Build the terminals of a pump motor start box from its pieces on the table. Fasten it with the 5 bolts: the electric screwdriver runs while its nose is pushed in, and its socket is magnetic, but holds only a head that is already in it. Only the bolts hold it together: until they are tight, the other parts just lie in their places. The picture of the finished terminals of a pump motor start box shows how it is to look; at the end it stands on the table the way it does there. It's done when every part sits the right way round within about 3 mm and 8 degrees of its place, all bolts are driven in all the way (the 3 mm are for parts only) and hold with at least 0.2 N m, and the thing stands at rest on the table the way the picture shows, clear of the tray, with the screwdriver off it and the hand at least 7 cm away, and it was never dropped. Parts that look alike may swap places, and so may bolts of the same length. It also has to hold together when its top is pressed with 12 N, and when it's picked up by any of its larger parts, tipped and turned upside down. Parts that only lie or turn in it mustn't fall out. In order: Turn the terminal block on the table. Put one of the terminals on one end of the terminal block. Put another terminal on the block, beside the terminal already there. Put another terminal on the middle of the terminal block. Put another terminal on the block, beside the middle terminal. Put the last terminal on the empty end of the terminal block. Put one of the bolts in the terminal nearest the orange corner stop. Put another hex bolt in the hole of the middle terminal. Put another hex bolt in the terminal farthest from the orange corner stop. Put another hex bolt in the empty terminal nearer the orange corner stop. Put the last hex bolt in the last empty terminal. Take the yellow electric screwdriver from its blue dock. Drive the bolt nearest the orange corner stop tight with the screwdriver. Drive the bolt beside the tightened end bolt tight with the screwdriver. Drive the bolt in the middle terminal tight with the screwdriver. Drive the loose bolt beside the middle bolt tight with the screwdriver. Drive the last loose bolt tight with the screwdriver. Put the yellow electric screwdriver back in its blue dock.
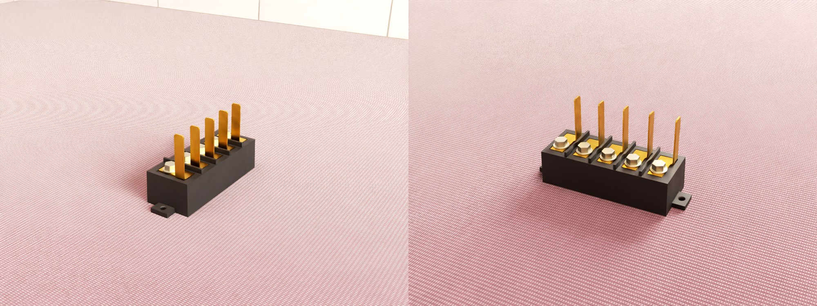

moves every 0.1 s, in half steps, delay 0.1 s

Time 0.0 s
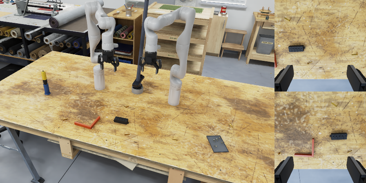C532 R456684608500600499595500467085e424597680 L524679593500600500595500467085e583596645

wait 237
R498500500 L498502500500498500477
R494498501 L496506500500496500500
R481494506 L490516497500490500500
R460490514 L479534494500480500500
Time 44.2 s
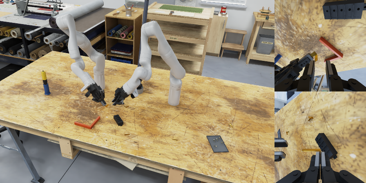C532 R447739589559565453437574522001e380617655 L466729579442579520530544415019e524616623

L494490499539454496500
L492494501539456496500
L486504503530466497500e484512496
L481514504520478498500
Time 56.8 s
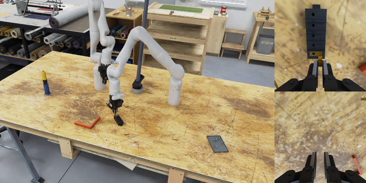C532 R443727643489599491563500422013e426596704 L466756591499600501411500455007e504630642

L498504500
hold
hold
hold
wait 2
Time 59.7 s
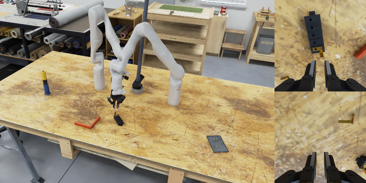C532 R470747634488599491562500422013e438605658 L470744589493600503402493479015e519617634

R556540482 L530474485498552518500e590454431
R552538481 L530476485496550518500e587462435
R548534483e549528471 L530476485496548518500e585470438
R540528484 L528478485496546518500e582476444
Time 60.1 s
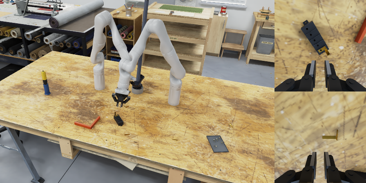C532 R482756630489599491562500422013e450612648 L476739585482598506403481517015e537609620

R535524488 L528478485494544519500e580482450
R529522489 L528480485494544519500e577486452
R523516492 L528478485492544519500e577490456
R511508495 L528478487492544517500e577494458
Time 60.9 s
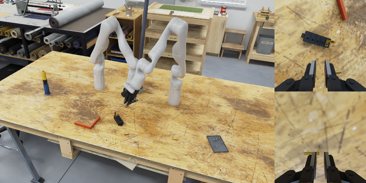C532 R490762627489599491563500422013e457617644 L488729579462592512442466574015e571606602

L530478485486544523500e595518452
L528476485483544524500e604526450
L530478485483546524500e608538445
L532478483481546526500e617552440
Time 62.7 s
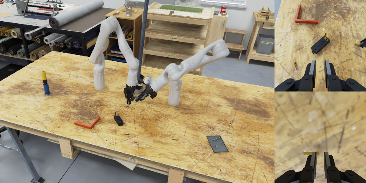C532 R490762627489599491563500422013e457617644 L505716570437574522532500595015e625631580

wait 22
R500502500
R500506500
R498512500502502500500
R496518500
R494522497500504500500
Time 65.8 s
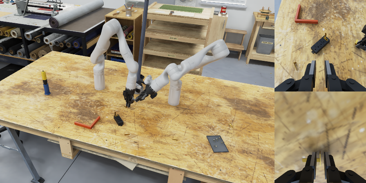C532 R489768627489599492561500421013e460620641 L505716570437574522532500595015e625631580

hold
hold
R500500500500500500487
hold
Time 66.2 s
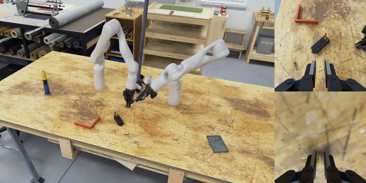C532 R489768627489599492561500421011e461620641 L505716570437574522532500595015e625631580

hold
hold
hold
hold
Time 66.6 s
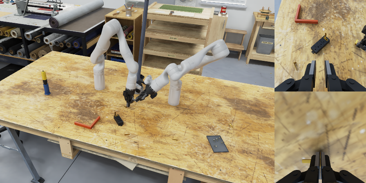C532 R489768627489599492561500421001e460620641 L505716570437574522532500595015e625631580

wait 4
L500500500500500500504
R500498500
R500494500
R500482498
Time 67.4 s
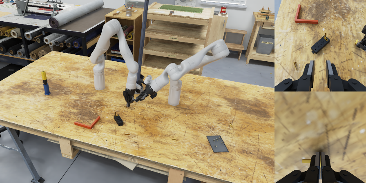C532 R489768627489599492561500421001e460620641 L505716570437574522532500595019e625631580

R498470496498504498500
R493460489497514494500
R483456486497526490500
R474456475496542479500
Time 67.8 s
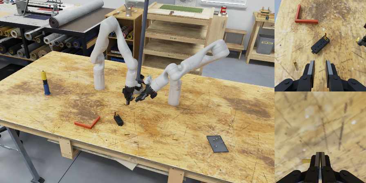C532 R488760625492599490553496415001e453614646 L505716570437574522532500595019e625631580

R467458468495556473500 L498500502
R460462464497566468500 L487504505
R458464461500570466500 L473508509
R456466461504572464500 L452516517
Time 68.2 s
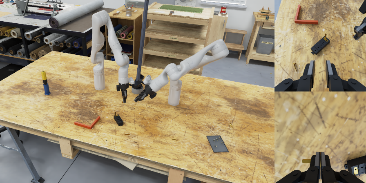C532 R480752618509599487507487401001e437607652 L502717571437574522533500595019e623631578

R458466459506572464500 L431520525
R458470461508568465500 L419522530
R460472464512562465500 L417522528
R464476462514560465500 L415522525
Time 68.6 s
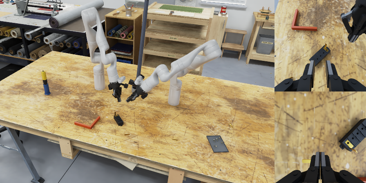C532 R471745610526595484456496410001e418605656 L486722577437574522533500594019e607629572

R464482460518562464500 L411522527
R462490460522564460500 L413524525
R460494458524564458500 L423528524
R460498458528562459500 L440528518
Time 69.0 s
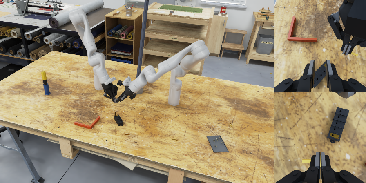C532 R463741601543588480423524441001e396610655 L469727583437574522533500594019e588629568

R458500459531560457500 L456528514
R458500459533560457500 L473522509
R460496460537558456500 L485514507
R464494460539552458500 L494506503
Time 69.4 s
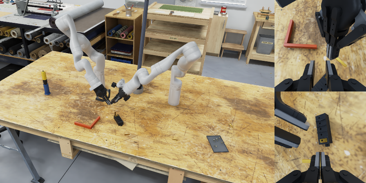C532 R453741592559577478419558487001e375621653 L462732585437574522533500595019e579631566

R465496464534544461500
R473498473527534471500
R484500482518520482500
R493500491509510491500
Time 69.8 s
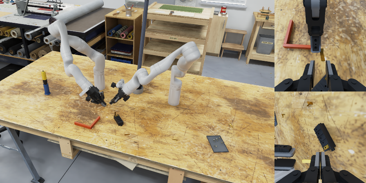C532 R447740586569568476435573520001e364629653 L462732585437574522532500595019e579631566

R498500498504504496500
hold
hold
R500500500
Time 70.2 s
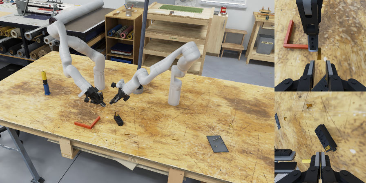C532 R447740586570567476436574522001e364629652 L462732585437574522532500595019e579631566

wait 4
L500502500
L498502500
L496506502500500502500
L490512501
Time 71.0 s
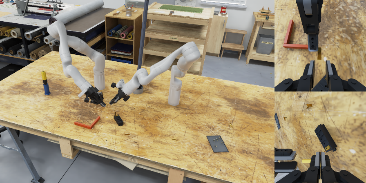C532 R447740586570568476436574522001e364629652 L461732585436574521532501595019e579631566

L488518503500502502500
L485516505
L487514505
L492508503
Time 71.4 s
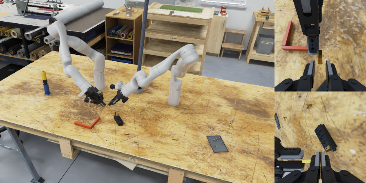C532 R447740586570568476436574522001e364629652 L458736586436573522533501594019e575634564

hold
hold
L500500500500500500481
hold
hold
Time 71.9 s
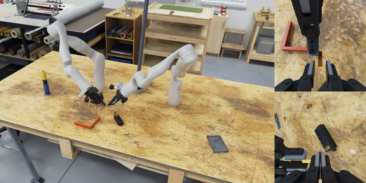C532 R447740586570568476436574522001e364629652 L458736586436573522533501594019e575634564

hold
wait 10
R500500500500500500514
R500500500500500500507
hold
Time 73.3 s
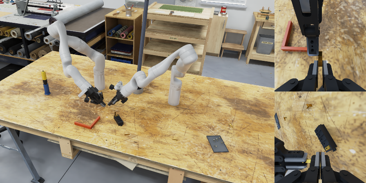C532 R447740586570568476436574522005e364629652 L458736586436573522533501594007e575634564

hold
hold
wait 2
R498498500
R496494502
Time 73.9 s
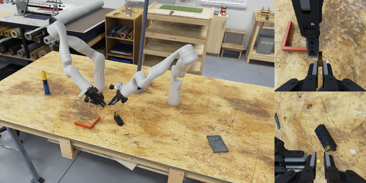C532 R447740586570567476436574522013e364629653 L458736586436573522533501594007e575634564

R487486505
R477478510 L500500502502498498500
R466468515 L502502502507492495500
R458460518500500502500 L502502500511484489500
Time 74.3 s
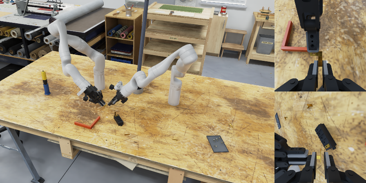C532 R444736587570568476436574522013e365625658 L458737586436574522532499595007e574633565

R453450523501500506500 L506504499520468480500
R451446529503500508500 L508504499527456471500
R459454528505498509500 L508506501529450469500
R467466525505498509500 L508504501527448469500
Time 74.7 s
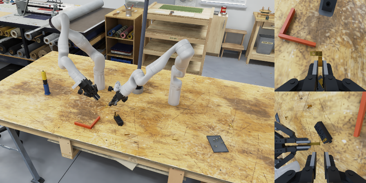C532 R434726593566571476433570523013e372615670 L459738586443580520506480598007e566625574

R478476518 L510506501523450470500e440454572
R487486511502500502500 L508504501519452474500
R496494504 L508504503519454474500
R498496502 L508504503517454476500e447474565
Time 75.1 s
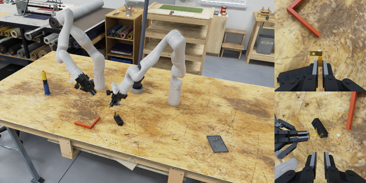C532 R430721596564574478430568524013e376611674 L461739586454587516465466587007e555617587

L508504501515452475500e440474576
L510508501515450475500e433480582
L508504499513448475500e433486582
L508504501510448477500e435492580
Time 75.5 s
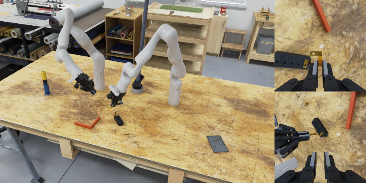C532 R429721596564574478430568524013e376611674 L463740586465593512431466564007e542613603

R500500500500500502500 L508506501510448477500e436498578
L508506501508448477500e434506578
L508506501506446477500e434512578
L508508501504446476500e432518577
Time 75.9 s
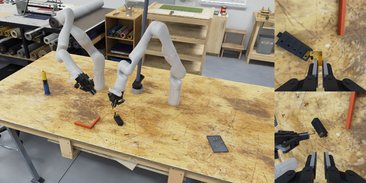C532 R429721596564574478430567524013e376611674 L465741587477597508408475530007e529613619

L510510499502444478500e430526577
L510508499502444478500e429534579
L510510499500442478500e425544581
L510516499498440478500e421556580
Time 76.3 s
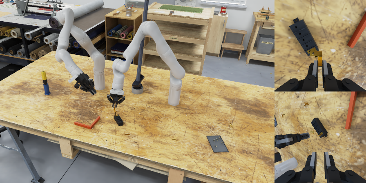C532 R429721596564574478430567524013e376611674 L467742587489599504401490488007e515620636

L508526501498452482500e434556559
L506534499497468488500
L504540496499482494500
L502542500
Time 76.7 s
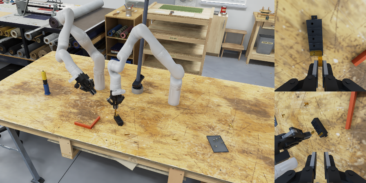C532 R429721596564574478430567524013e376611674 L468747587500600500409500458007e505629644

L502538500
L502528500
L500514498
hold
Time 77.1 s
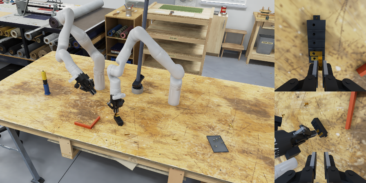C532 R429721596563574478430567524013e377611674 L468754587500600500410500457007e503631643

L500504500
hold
hold
hold
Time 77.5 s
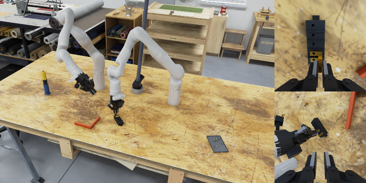C532 R429721596563574478430567524013e377611674 L468755587500600500410500457007e502631643

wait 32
L500500500500500502500
L500504500502500504500
L500506500503498508500
L502506500503498510500
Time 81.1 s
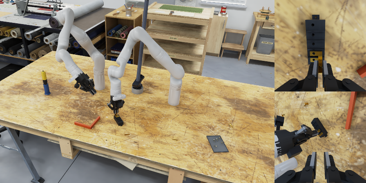C532 R429721596563574478430567524013e376611674 L468756587497600502410498456007e503631641

L500504500501500508500
L500504500
L502504498
L504504498
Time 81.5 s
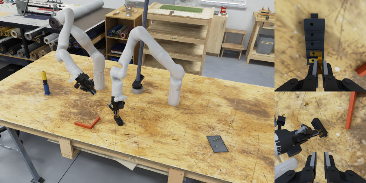C532 R429721596563574478430567524013e376611674 L468756587493600502410495456007e505629640

hold
L504504498500500498500
L502504500501500494500
L502506500499500492500
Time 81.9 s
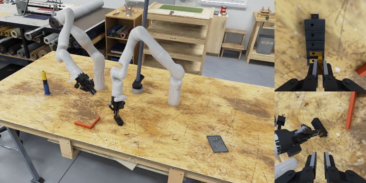C532 R429721596563574478430567524013e376611674 L468756587494600502410496456007e504630640

L500506500499500492500
L500506498499500494500
hold
L502504498498500498500
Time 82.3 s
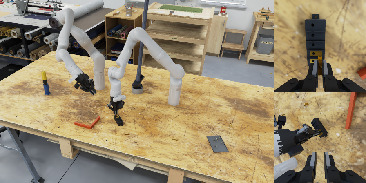C532 R429721596563574478430567524013e377611674 L468756587498600502410499456007e502632641

hold
hold
L502504498500500498500
hold
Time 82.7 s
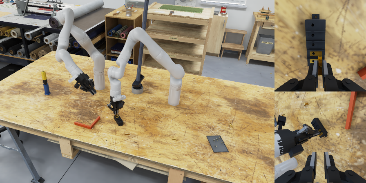C532 R429721596563574478430567524013e376611674 L468756587499600501410500456007e502632641

hold
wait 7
L502504498500500500514
L502504498500500500508
hold
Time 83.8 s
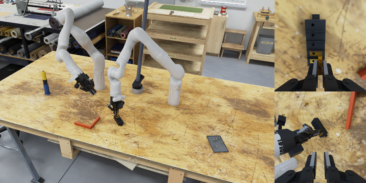C532 R429721596563574478430567524013e376611674 L468757587499600502410500456022e502632641

hold
hold
hold
L500496500
L500486500
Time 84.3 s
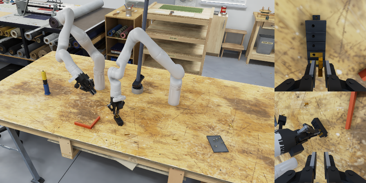C532 R429721596563574478430567524013e376611674 L468757587499600502410500456015e502632641

L500476500
L500468500
L502464498
L506464483500504500500e510490499
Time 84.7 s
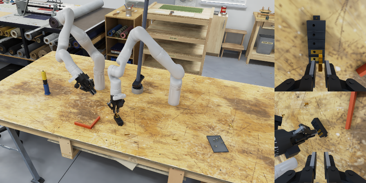C532 R429721596563574478430567524013e376611674 L468752587499600502410500456015e505629642

L514472465500506498500
L524482442498510498500
L532488423500514500503
L535502413500518500503
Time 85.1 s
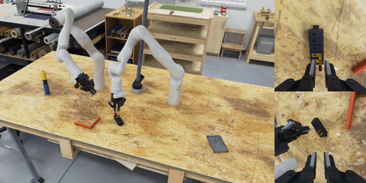C532 R429721596563574478430567524013e377611674 L472746578500600501408500462015e506628635

L537516413500518500496
L536536421500516500500
L539544418498514500500
L531546429498514500500
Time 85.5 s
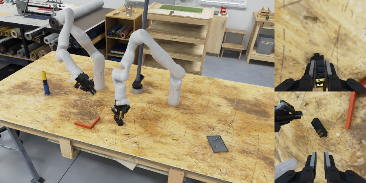C532 R429721596563574478430567524013e377611674 L480751560500600501404500474014e506632620

L526542440498512500500
L516528459498508502500
L511516475500504500500
L501506490
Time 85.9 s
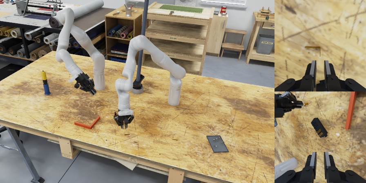C532 R429721596563574478430567524013e377611674 L484758549500600500402500481014e505636611

hold
L500500500
hold
L500498500
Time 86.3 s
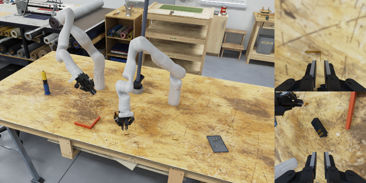C532 R429721596563574478430567524013e377611674 L485759548501600500402501482014e505637610

hold
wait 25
L500504500
L500510500
L502520498
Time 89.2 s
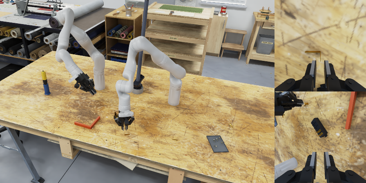C532 R429721596563574478430567524013e376611674 L484759548500600500402500481014e505637610

L502526498
L500524498e490514497
L498518498
L498510498
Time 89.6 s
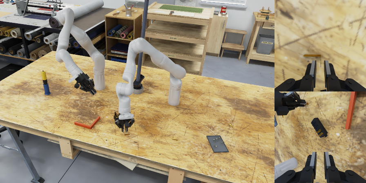C532 R429721596563574478430567524013e377611674 L485764547501600500402501482014e503640609

L500504498
hold
hold
L500500500500502502487
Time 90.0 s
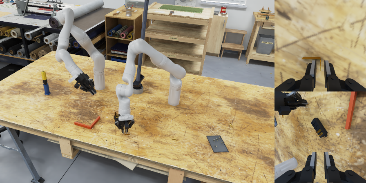C532 R429721596563574478430567524013e377611674 L485765547501600500402501481014e503640609

hold
L500500500500500500500
hold
L500500500
